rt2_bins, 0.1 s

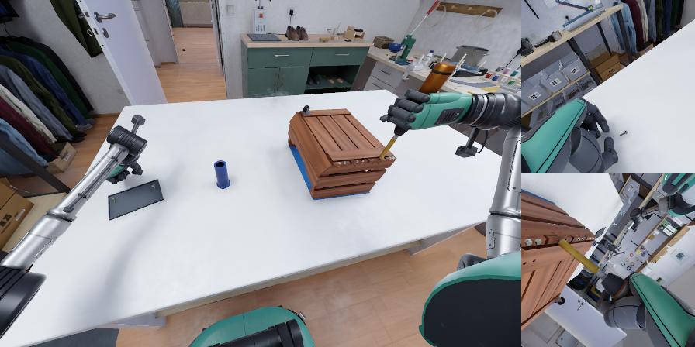R 495 -432 1049, 96 27 -12, -29 95 -15, 0, tips 34 64 102, 20 39 66, 5 38 66, -10 34 62, -22 32 59. L 650 296 780, 22 -4 -97, -18 -98 0, 1, tips 18 -35 106, 18 -59 108, 7 -44 74, -10 -40 66, -21 -39 59. Base. Head -14 37. Camera 162 -21 1244, 65 -19 -74, -23 -97 4

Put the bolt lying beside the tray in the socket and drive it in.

0 128 128 128 128 128 128 255 128 128 128 128 128 128 128 128 128 128 128 128 128 128 128 128 128 128 128 128 128 251 128 128 128 128 128 128 128 128 128 128 128 128 128 128 128 128 128 128 128 128
